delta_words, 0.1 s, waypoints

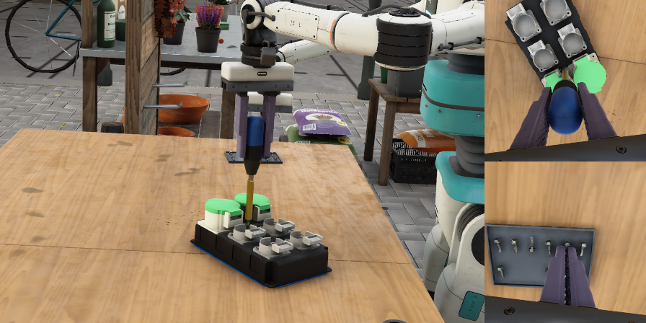R 97 588 2159, 0 100 -3, 100 0 5, 3. L 44 401 1488, 0 100 1, -95 0 -31, 36. Base. Camera 1363, 2 27 96, 100 -6 0

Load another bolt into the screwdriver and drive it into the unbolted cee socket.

R down 2 cw 1 close 3 L right 1 up 1 away 1 tipaway 0 close 36 B500500500
